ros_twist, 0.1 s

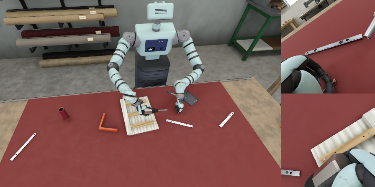R 662 -140 113, -12 91 -40, 42 -32 -85, 24, tips 11 19 104, 19 58 105, 4 54 105. L 611 91 -3, 8 -19 -98, -97 -23 -3, 0, tips 15 -34 89, 16 -45 91, 6 -38 53. Base. Camera 1255 -294 981, -66 10 -75, 13 99 1

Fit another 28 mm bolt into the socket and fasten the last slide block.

right_twist: {linear: {x: 0.000, y: 0.000, z: 0.000}, angular: {x: 0.00, y: 0.00, z: 0.00}}
right_gripper: {position: 0.009}
right_thumb: {thumb_x: 0.000, thumb_y: 0.000, thumb_z: 0.000}
right_index: {index_x: 0.000, index_y: 0.000, index_z: 0.000}
right_middle: {middle_x: 0.000, middle_y: 0.000, middle_z: 0.000}
left_twist: {linear: {x: 0.002, y: 0.002, z: -0.011}, angular: {x: 0.00, y: 0.00, z: 0.00}}
left_gripper: {position: 0.000}
left_thumb: {thumb_x: 0.000, thumb_y: 0.039, thumb_z: 0.009}
left_index: {index_x: -0.001, index_y: -0.041, index_z: 0.009}
left_middle: {middle_x: 0.000, middle_y: 0.000, middle_z: 0.000}
cmd_vel: {linear: {x: 0.000, y: 0.000}, angular: {z: 0.00}}
